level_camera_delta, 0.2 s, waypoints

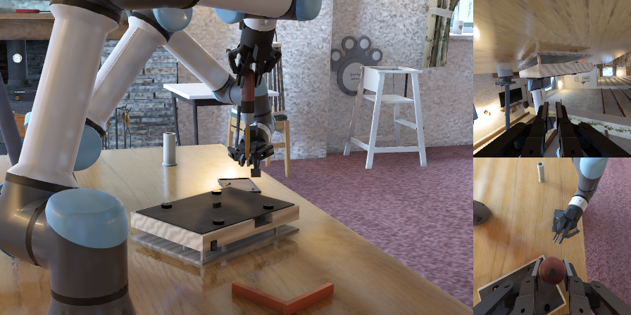R 33 188 1692, -14 88 45, 94 -2 33, 33. L 32 415 1797, -19 17 -97, 97 -10 -21, 11. Camera 525, 0 22 98, 100 -2 0

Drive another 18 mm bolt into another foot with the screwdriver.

R510504457500500500490 L499501507502503484500
